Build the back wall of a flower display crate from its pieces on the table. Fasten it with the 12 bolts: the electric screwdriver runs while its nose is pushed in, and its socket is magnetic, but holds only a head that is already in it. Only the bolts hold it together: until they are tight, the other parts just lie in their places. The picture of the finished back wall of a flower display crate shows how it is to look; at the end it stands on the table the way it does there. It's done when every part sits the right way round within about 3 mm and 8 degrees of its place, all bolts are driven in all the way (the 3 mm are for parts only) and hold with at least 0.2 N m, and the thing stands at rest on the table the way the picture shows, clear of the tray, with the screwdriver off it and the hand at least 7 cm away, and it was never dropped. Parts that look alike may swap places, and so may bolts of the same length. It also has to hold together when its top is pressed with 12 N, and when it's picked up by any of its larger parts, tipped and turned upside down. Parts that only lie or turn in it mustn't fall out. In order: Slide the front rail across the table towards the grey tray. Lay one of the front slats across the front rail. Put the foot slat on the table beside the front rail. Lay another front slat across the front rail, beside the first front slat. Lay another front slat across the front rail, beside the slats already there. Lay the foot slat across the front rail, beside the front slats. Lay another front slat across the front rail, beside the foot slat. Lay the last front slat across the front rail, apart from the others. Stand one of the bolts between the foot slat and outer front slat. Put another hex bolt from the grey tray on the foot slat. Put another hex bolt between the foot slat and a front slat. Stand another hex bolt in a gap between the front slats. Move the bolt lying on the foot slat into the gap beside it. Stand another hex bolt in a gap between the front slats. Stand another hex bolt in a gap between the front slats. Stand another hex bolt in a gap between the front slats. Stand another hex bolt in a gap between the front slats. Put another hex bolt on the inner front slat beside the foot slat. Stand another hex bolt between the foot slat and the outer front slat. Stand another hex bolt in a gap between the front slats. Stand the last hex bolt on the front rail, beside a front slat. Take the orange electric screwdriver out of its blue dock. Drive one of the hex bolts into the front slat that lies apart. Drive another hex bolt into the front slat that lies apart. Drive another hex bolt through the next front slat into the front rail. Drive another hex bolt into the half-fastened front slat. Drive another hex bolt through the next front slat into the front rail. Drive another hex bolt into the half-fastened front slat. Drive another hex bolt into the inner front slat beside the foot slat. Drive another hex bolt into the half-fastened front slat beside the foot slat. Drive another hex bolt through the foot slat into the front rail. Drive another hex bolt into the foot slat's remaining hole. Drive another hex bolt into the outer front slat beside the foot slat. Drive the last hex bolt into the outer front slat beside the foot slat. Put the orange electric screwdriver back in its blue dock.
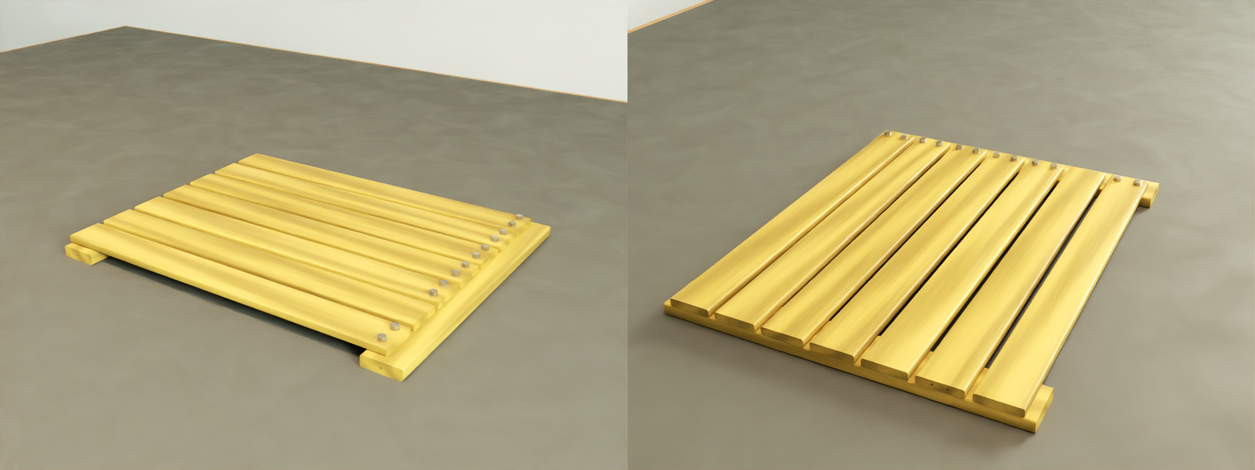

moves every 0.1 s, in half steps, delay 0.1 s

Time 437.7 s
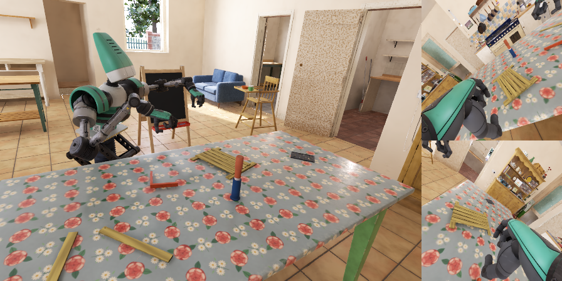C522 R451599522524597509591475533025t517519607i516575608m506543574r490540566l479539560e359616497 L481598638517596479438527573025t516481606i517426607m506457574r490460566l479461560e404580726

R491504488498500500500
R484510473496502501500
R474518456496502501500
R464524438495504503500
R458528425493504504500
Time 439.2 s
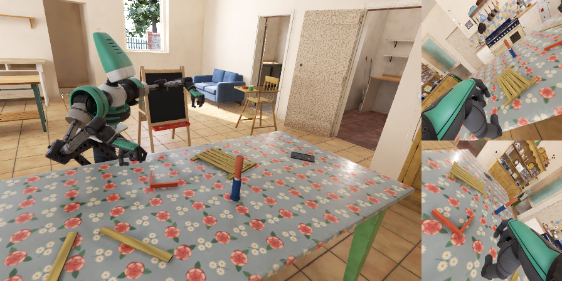C522 R422621469518598489595486529025t517519607i516575608m506543574r490540566l479539560e330622497 L481598638517596479438527573025t516481606i517426607m506457574r490460566l479461560e404580726

R456538417491504504500
R456538415489504504500
R457536413489504504500
R457536413491504504500
R456536415491506504500
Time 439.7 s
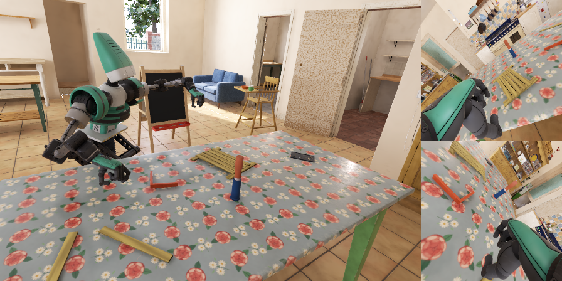C522 R410631446514597480596491526025t517519607i516575608m506543574r490540566l479539560e326622497 L481598638517596479438527573025t516481606i517426607m506457574r490460566l479461560e404580726

R454536416491506504500
R451534414488504502500
R454534416488504502500
R454534418491504504500
R454534416491504504500
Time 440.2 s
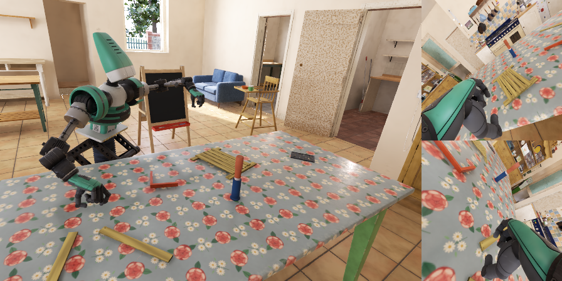C522 R397641422511595471597496523025t517519607i516575608m506543574r490540566l479539560e326619495 L481598638517596479438527573025t516481606i517426607m506457574r490460566l479461560e404580726

R459532421490506502500
R465528432490504502500
R472522447493502504500
R482514465495502503500
R490506482496502501500
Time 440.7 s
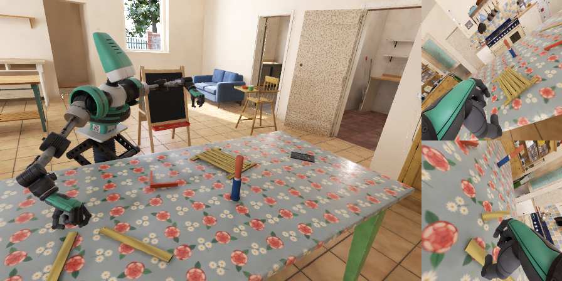C522 R387649404507593465598500520025t517519607i516575608m506543574r490540566l479539560e331611490 L481598637517596479438527573025t516481606i517426607m506457574r490460566l479461560e404580726

R496502493
hold
hold
hold
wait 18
R498504500
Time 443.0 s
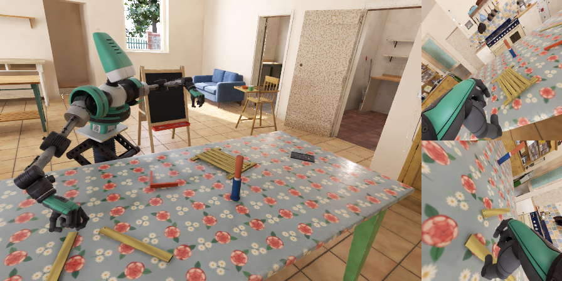C522 R387649403507593464598500519025t517519607i516575608m506543574r490540566l479539560e332610490 L481598638517596479438527573025t516481606i517426607m506457574r490460566l479461560e404580726

R498514500
R498530498
R495542497500502500500
R496546499
R498538500
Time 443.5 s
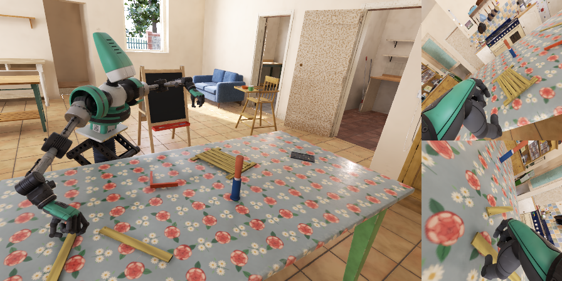C522 R386655402507593464598500519025t517519607i516575608m506543574r490540566l479539560e332611490 L481598638517596479438527573025t516481606i517426607m506457574r490460566l479461560e404580726

R500524500
R500514500
R500508500t500500499
hold
hold
